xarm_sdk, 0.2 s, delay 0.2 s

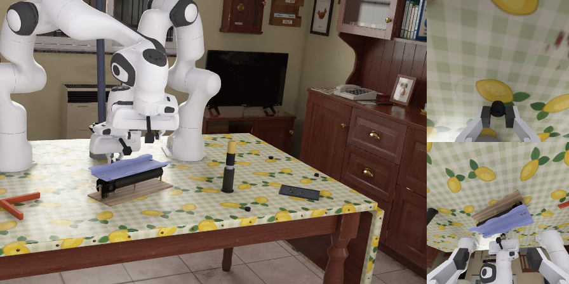R 583 -33 257, -40 7 -91, -18 -98 0, 78. L 191 -2 46, 0 -4 -100, 18 -98 4, 19. Camera 2086 -572 699, -85 44 -27, 44 89 9
right.set_servo_cartesian([583.4, -32.9, 257.0, 179.8, 23.8, -10.5])
right.set_gripper_position(827)
left.set_servo_cartesian([191.2, -1.9, 45.8, 177.5, 0.4, 10.2])
left.set_gripper_position(199)

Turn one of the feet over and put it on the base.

right.set_servo_cartesian([583.4, -32.8, 257.0, 179.8, 23.8, -10.5])
left.set_servo_cartesian([212.6, -20.5, 97.4, 170.4, 6.8, 33.4])
left.set_gripper_position(5)
